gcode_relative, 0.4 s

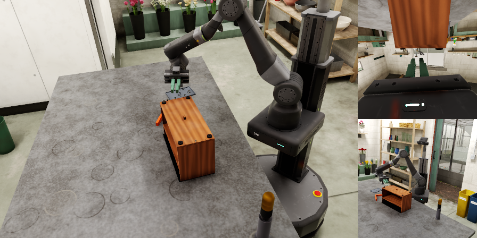R 416 -345 217, 78 61 -15, -62 78 -4, 10. Base. Camera 1167 478 867, -55 -60 -59, -69 72 -8

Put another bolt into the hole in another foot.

G91 G1 X-20.7 Y-20.7 Z6.6 A-19.2 B-4.2 C2.0 S10.0
